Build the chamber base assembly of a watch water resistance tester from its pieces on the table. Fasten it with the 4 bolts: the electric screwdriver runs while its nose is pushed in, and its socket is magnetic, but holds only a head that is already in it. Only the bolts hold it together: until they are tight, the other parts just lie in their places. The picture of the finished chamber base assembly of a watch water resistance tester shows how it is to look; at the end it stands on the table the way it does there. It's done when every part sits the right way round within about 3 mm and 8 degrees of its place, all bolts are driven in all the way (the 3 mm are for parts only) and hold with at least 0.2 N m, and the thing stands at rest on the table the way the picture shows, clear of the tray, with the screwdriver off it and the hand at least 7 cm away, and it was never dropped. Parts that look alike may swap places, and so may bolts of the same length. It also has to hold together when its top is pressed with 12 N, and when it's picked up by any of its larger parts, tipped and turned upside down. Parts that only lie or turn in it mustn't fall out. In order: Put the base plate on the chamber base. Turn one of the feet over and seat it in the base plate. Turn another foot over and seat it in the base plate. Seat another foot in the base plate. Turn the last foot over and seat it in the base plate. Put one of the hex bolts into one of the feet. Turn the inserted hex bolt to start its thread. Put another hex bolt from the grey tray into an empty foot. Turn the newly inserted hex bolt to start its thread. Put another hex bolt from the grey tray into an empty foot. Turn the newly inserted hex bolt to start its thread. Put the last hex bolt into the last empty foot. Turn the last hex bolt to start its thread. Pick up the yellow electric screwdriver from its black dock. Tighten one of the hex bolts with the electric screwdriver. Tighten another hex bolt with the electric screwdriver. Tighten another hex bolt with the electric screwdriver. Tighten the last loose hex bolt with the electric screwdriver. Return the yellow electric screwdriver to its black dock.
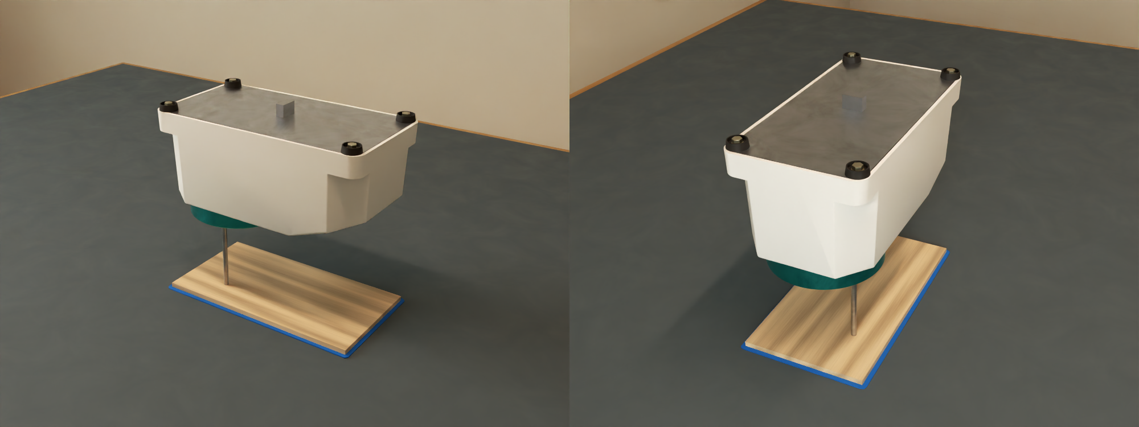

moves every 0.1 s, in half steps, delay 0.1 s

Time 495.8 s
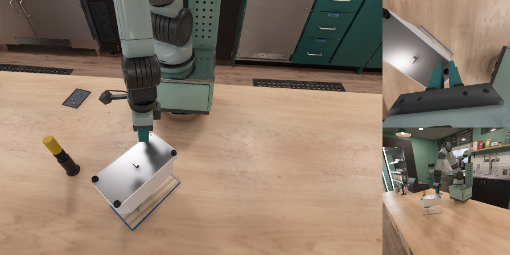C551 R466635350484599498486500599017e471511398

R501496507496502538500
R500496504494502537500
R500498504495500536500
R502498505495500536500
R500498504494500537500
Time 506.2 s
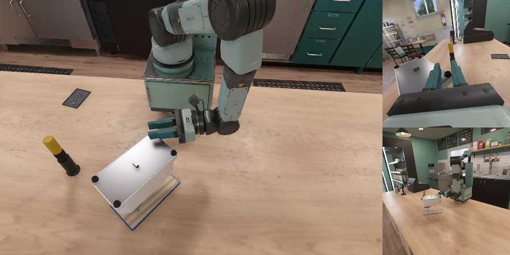C551 R469635355401506487487500599027e523549364

R436444510500522487500
R417458518500526482500
R406472521499530479500
R406484521498530479500
R408492522495530479500
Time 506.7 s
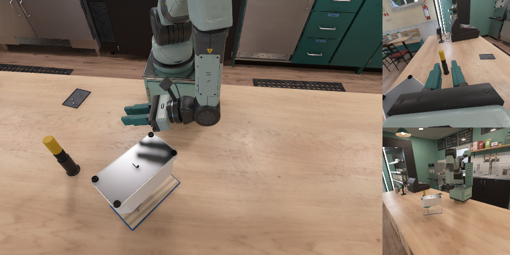C551 R451621359403520509509500600027e504530371

R413496525495530479500
R419500526495532479500
R424504526493532478500
R431508525490530479500
R433510526490530479500
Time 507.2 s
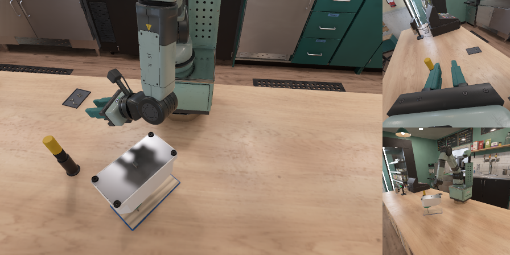C551 R428620365415540534537500593027e485522377

R436510528489532481500
R440510530487532482500
R441512531487530482500
R442514533486530484500
R441516535486532484500
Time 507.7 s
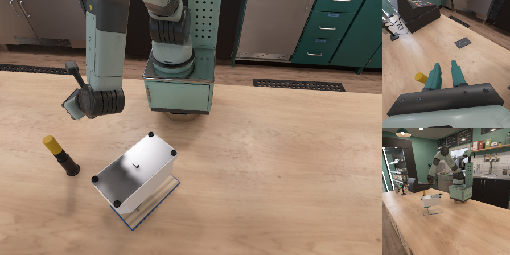C551 R412623372434556550560500580027e470521381

R442516533483532485500
R444518534482530486500
R446520535482530486500
R448522536481532488500
R449520537480530490500
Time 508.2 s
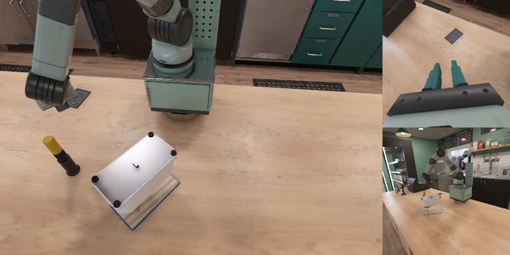C551 R395628382462573556583500556027e455522385

R452522541480530490500
R451524542480532492500
R454526541479532493500
R456528542479530493500
R458530546478530495500
